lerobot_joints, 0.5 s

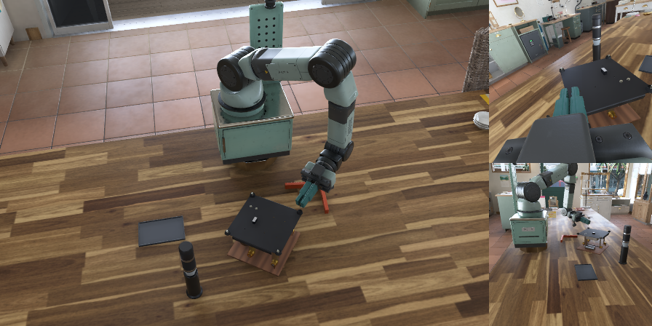R joints -36 60 11 122 89 -85 1, 401 75 159, 66 -71 -24, -73 -68 0, 6. Camera 1272 -223 1213, -71 11 -70, 18 98 -3
{"j1.pos": -36.3, "j2.pos": 59.6, "j3.pos": 10.7, "j4.pos": 121.7, "j5.pos": 88.8, "j6.pos": -84.9, "j7.pos": 0.9, "grip.pos": 7}

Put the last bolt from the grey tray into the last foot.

{"j1.pos": -38.7, "j2.pos": 64.7, "j3.pos": 8.9, "j4.pos": 118.6, "j5.pos": 89.5, "j6.pos": -88.7, "j7.pos": 3.1, "grip.pos": 0}
